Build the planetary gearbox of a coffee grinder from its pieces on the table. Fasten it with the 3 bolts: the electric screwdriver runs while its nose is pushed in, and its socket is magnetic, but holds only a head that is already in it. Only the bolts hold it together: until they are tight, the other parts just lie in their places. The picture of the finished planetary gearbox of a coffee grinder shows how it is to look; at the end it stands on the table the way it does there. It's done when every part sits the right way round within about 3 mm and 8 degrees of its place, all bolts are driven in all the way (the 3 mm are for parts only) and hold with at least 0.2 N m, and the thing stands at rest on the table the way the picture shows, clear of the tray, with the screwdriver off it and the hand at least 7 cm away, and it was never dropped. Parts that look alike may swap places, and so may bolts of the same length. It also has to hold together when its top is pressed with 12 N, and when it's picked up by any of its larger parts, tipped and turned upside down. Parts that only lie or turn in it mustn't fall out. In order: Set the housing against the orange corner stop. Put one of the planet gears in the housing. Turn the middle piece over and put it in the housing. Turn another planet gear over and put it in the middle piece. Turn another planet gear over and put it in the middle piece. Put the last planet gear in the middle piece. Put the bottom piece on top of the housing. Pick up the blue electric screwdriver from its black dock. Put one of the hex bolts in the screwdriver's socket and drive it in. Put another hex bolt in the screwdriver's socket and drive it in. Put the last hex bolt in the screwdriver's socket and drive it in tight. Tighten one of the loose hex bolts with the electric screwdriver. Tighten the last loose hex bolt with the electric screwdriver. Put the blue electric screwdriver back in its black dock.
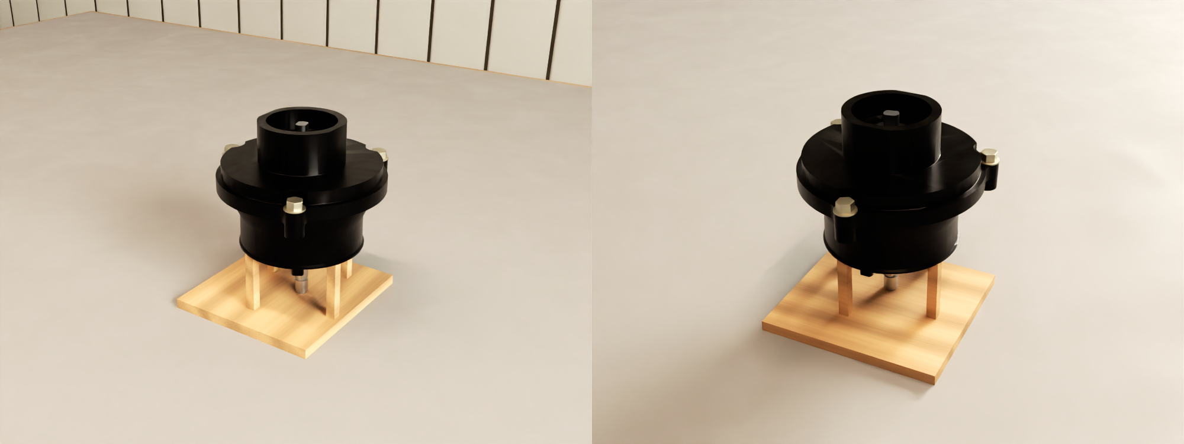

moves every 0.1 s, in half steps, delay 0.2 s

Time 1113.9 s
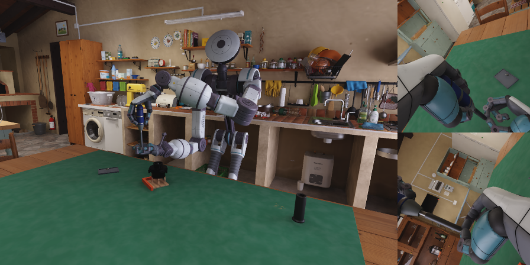C511 R423586544511480403401503489000t525550633i528568635m509555581e497618697 L422548546497600498597504523026t521466653i533420655m509418654e557531543

L502494503500524500500
Rm500500499
Rt500505498
hold
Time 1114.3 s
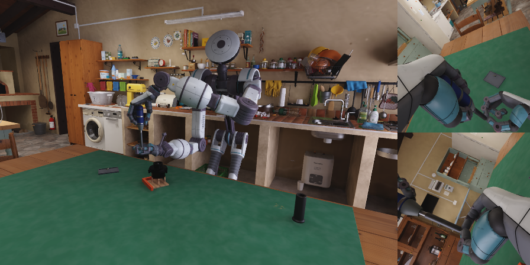C511 R423586544511480403401503489000t525550633i528568635m509556579e497618697 L422548546497600499600503496026t521466653i533420654m509418654e557530543

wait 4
L500496500
hold
hold
Rt500503499i501496498
Rt500501500i500499500
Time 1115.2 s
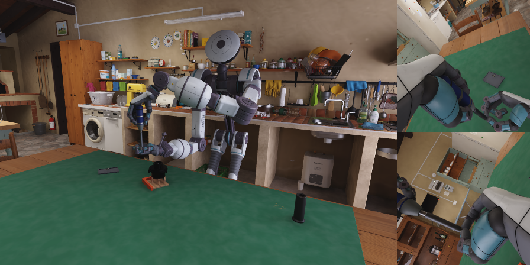C511 R423586544511480403401503489000t525550633i528568635m509556578e497618697 L422548545497600499600503495026t521466653i533420654m509418654e557530543

Rt500499500i500501500
hold
Rt500498500i500502500
Rt500498500i500502500
Rt500498500i500502500
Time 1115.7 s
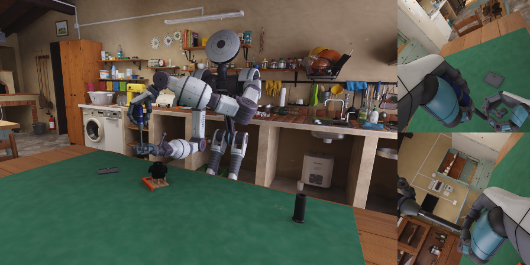C511 R423586544511480403401503489000t525549633i528569635m509556578e497618697 L422548545497600499600503495026t521466653i533420654m509418654e557530543

R500500500t500498500m500499506
Rt499498500m500499507
Rm500500507
Rm500500507
